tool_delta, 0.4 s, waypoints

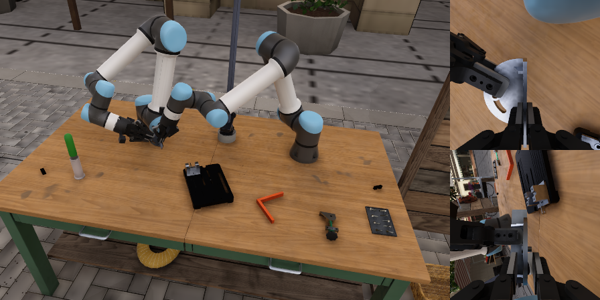R -320 870 1262, 92 40 -3, -39 91 11, 17. L -258 867 1243, -39 91 11, 83 30 47, 3. Camera 1048, 2 60 80, 100 -3 0

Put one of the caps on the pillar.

R479513381483499461500 L486510497497498513498
